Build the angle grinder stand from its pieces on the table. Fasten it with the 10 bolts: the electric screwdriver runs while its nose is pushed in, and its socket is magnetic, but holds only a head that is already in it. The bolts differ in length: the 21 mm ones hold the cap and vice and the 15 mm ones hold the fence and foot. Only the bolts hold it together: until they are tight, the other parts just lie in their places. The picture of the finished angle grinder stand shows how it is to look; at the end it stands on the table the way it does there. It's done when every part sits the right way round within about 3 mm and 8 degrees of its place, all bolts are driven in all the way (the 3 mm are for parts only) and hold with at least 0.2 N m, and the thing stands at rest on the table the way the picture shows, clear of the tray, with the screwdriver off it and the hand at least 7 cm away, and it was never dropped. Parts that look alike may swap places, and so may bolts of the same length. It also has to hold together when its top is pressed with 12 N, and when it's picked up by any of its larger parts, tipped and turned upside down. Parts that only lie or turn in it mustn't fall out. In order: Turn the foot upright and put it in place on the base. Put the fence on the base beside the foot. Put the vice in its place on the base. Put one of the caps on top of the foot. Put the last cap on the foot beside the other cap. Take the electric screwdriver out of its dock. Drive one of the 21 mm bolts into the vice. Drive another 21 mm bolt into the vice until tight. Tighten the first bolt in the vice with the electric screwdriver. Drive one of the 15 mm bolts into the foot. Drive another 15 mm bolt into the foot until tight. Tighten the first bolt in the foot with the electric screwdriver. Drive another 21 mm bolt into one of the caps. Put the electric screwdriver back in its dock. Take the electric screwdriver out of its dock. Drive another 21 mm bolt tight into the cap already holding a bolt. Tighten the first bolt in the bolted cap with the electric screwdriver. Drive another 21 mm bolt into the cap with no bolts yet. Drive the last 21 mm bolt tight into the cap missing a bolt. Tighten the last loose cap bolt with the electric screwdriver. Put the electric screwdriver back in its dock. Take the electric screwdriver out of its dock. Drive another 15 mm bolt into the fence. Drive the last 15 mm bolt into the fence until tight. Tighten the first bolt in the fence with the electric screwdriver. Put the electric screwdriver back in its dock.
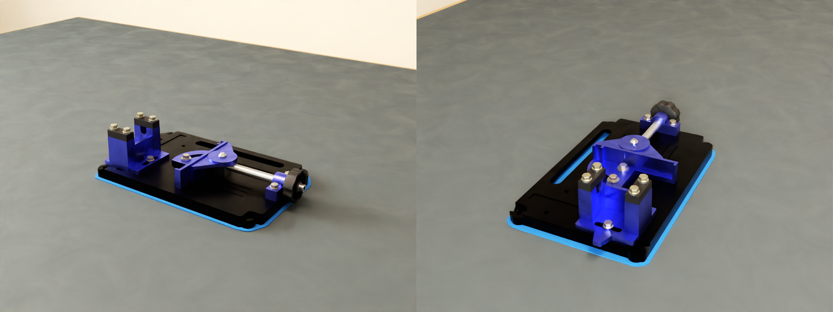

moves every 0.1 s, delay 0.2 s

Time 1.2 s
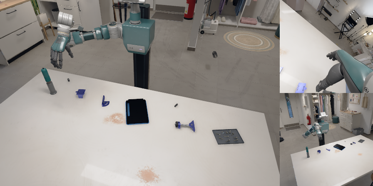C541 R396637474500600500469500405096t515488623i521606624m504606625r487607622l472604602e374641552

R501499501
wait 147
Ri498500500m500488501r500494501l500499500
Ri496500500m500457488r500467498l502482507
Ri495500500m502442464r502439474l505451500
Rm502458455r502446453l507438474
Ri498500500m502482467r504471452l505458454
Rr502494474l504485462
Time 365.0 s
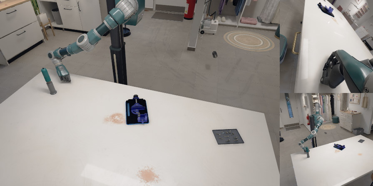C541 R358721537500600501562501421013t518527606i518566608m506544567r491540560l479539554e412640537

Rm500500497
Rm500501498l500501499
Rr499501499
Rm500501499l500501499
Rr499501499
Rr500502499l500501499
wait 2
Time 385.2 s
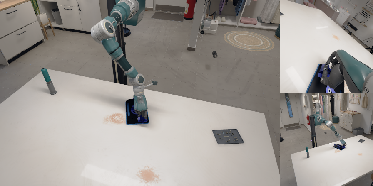C541 R510708435514599501508500400013t518528606i518566608m506545563r490543556l478542551e455594478

Rt500498500i500502500
Rt500497500i500502500
Rt499495500i499505500m500499503r500499502l500499502
Rt499495500i499506500m500499507r500499505l500498504
Rm500498507r500499505l500499504
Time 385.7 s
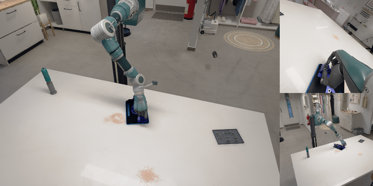C541 R510708435514599501508500400016t518525607i518568608m506545563r490543556l479542551e455594478

Rm500500506r500499505l500499505
Rm500500505r500499505l500499505
Rr500499504
R499498501r500499503
R500498501l500500501
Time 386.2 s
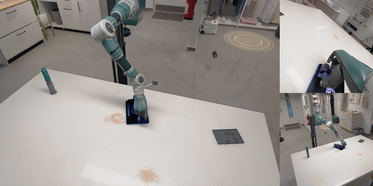C541 R510708435514599501508500400023t517521607i517573608m506543573r490541564l479539558e455594478

R500497501
R500497501
R499497502
R499498502
hold
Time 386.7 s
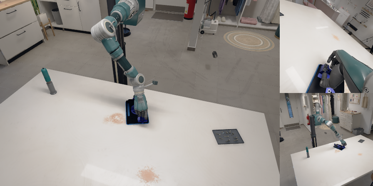C541 R511708435514599501507500400023t517521607i517573608m506543574r490540566l479539559e456593478

hold
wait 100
R499497501
R499491501
R500483502
R500475502
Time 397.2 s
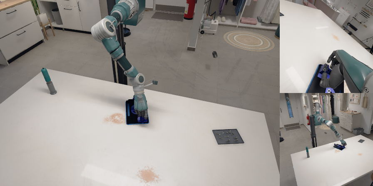C541 R511707435514599501507500400023t517521607i517573608m506543574r490540566l479539559e456593478

R501468502
R500465502
R499467502
R498475502e503476505
R498483501
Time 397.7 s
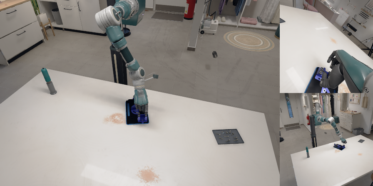C541 R511693435515599501508500400023t517521607i517573608m506543574r490540566l479539559e465572478

hold
hold
hold
hold
hold
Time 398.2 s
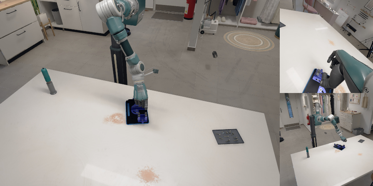C541 R510687435514599501508500400023t517521607i517573608m506543574r490540566l479539559e466568479

hold
B499499496
B497496489
B494492478
B491489468
B489486457
B486483449
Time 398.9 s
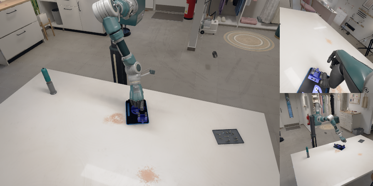C541 R499687432514599500502500400023t517521607i517573608m506543574r490540566l479539559e456568478

B484480441
B481478434
B480476427
B478475422
B477473418
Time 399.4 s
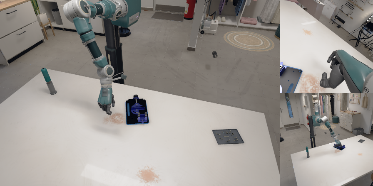C541 R451688425514599497481500402023t517521607i517573608m506543574r490540566l479539559e419568479

B476473415
B475472413
B475472413
B475472414
B477473416
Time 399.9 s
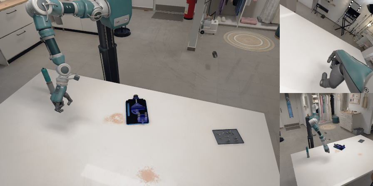C541 R382688432513599493453500412023t517521607i517573608m506543574r490540566l479539559e368568494

B478474420
B479476424
B480477430
B482479437
B485482445
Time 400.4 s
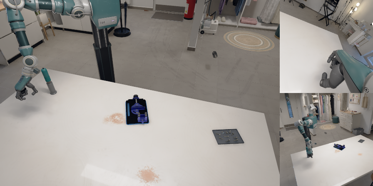C541 R329688455511599490432500426023t517521607i517573608m506543574r490540566l479539559e334568515

B487485453
B490488462
B493490472
B496494483
B498497493
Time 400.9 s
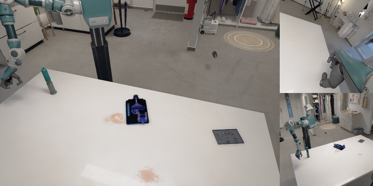C541 R294687479509599488420500440023t517521607i517573608m506543574r490540566l479539559e307568540

hold
hold
hold
hold
hold
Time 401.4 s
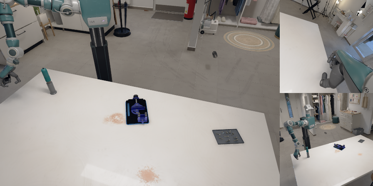C541 R292687480508599488419500441023t517521607i517573608m506543574r490540566l479539559e306568542

hold
hold
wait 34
R500498502499502499500
R499493502498507496500e497500507
R498488503496513493500
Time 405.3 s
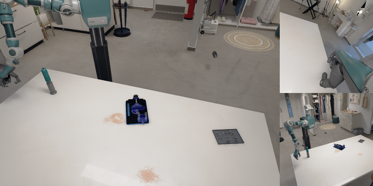C541 R292687481509599488419500441023t517521607i517573608m506543574r490540566l479539559e306568542

R497487504495517492500
R496489504495518492500
R497491504496518491500
R497492504496517491500
R496493504496517492500
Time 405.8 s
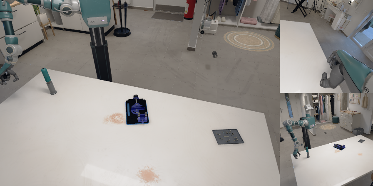C541 R291683481516596478408507462023t517521607i517573608m506543574r490540566l479539559e306564545

R496494505496518492500
R496495505496518492500
R497495505496517492500
R496496505496517492500
R496496506496518492500
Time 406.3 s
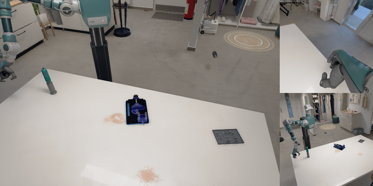C541 R289680482522591465402520491023t517521607i517573608m506543574r490540566l479539559e306562547

R496497505497518492500
R497497506497518492500
R497498506497518493500
R498499507497518493500
R497500507497518492500e501499498
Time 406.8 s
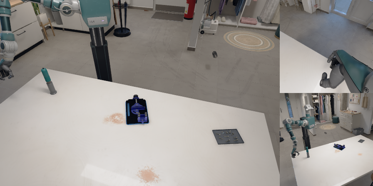C541 R286678484521585453408534520023t517521607i517573608m506543574r490540566l479539559e306560548

R498500507497518492500
R498500507498518493500
R499500508498518493500
R499501508498518492500
R499501508498518492500
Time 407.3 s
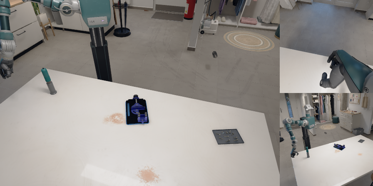C541 R285678486516581444422545543023t517521607i517573608m506543574r490540566l479539559e307560548

R500501509498518493500
R500501509499518493500
R501502509499518493500
R501503508499519493500
R501503508499519493500
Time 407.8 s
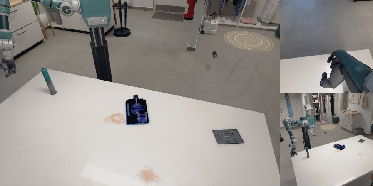C541 R283679490506577437448557564023t517521607i517573608m506543574r490540566l479539559e306560550

R501503508499518493500
R502503508500518493500e499504500
R503502508500519493500
R503502508500519493500
R504503508500518493500
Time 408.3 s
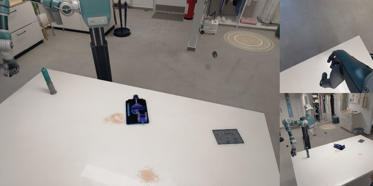C541 R283681494495576436479562576023t517521607i517573608m506543574r490540566l479539559e306561550

R505504509501518493500
R505503509501518493500
R505503509501519493500
R506503508501519493500
R507504508502518493500
